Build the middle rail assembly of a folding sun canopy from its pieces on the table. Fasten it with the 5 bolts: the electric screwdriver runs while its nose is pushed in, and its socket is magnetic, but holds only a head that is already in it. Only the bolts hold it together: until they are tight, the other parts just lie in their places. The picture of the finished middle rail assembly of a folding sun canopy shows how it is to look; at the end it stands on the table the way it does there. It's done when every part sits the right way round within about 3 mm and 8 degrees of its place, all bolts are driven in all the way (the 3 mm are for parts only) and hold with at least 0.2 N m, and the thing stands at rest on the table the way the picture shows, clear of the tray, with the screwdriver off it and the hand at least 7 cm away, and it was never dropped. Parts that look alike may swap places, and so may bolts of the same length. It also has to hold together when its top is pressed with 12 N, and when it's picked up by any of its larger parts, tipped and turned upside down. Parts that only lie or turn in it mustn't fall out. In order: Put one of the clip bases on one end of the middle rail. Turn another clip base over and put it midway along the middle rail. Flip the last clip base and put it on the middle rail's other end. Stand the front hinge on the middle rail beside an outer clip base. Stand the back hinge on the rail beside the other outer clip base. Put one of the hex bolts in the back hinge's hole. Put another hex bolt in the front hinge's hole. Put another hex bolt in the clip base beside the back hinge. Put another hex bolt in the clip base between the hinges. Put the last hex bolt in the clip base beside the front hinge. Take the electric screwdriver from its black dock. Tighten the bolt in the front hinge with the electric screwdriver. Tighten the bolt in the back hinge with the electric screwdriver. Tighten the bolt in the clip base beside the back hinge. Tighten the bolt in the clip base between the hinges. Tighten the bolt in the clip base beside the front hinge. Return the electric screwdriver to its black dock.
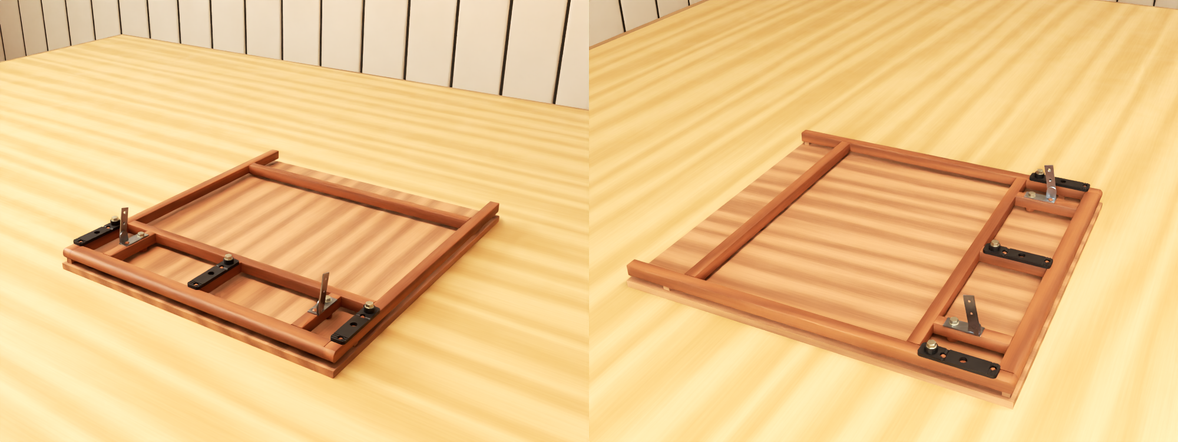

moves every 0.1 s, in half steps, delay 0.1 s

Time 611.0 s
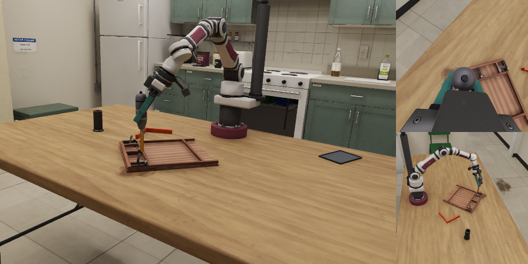C516 R455562507450587503503498600035

R501510498
R501514498
R500514500
R502514501
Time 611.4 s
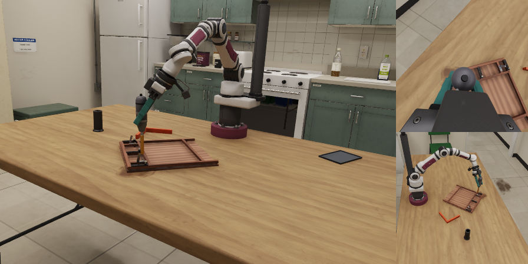C516 R455564506450587504503498600035

R502512501
R500508500
R500506500
R500504500
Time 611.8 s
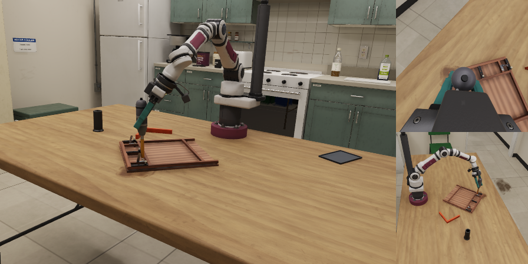C516 R455567507450587504503498600035

R501504498
R501502498
R502502501
hold
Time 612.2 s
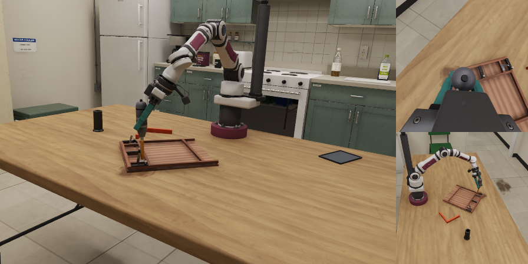C516 R455568506450587504503498600035

R500502500
hold
hold
hold
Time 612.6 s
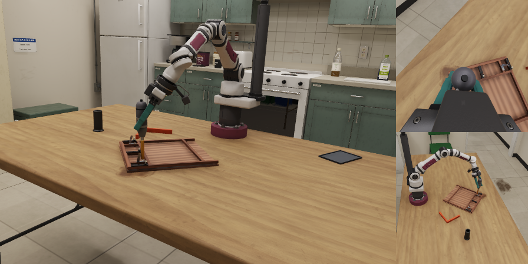C516 R456568507450587504503497600035

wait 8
R499502497
hold
R499502497
R501502498
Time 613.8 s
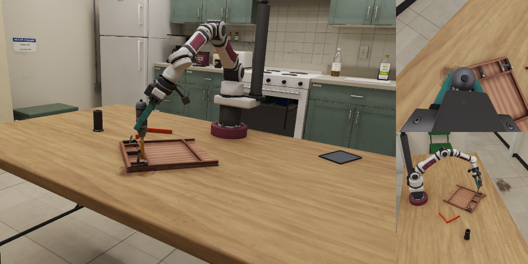C516 R455568506450587504503497600035

R504502498
R503502499
R502502504
R500502504
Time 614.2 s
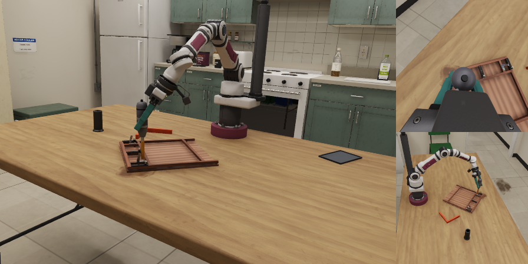C516 R456568506450587504503497600035

R498502503
R498502503
R496502502
R496502500
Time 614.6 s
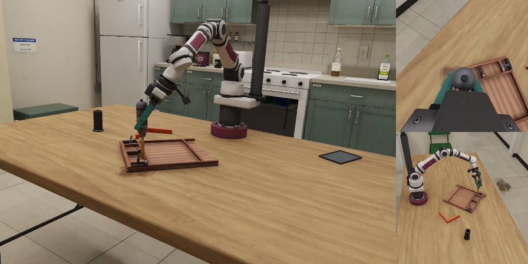C516 R456568507450587503503498600035

hold
R499502494
hold
R499502497
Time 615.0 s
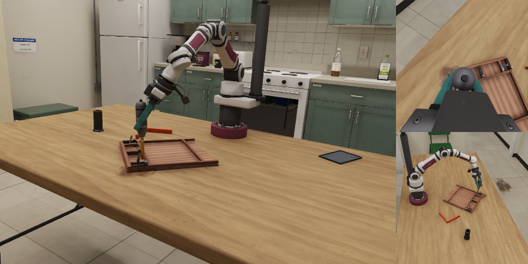C516 R455568507451587504503497600035

R501500498
hold
R500502500
hold
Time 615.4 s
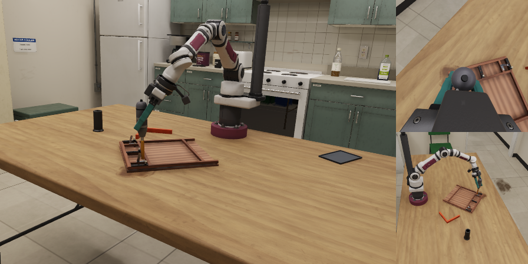C516 R456568507450587504503497600035

hold
hold
hold
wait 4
R501502498
